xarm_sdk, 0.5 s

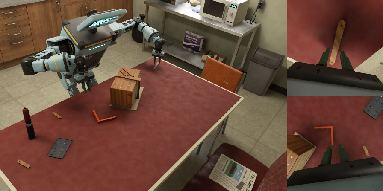R 476 -331 222, 25 0 -97, -17 -98 -5, 23. L 326 606 27, 0 0 -100, -91 -42 0, 35. Base. Camera 1563 -1131 1174, -50 64 -59, 75 66 8
right.set_servo_cartesian([476.1, -331.2, 221.7, -177.3, -14.0, -10.7])
right.set_gripper_position(175)
left.set_servo_cartesian([326.4, 605.6, 26.8, 179.8, 0.2, -65.3])
left.set_gripper_position(267)
base.move(0.0, 0.0, 0.0)

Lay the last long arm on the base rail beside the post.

left.set_servo_cartesian([325.1, 611.5, 17.6, 179.8, 0.2, -65.3])
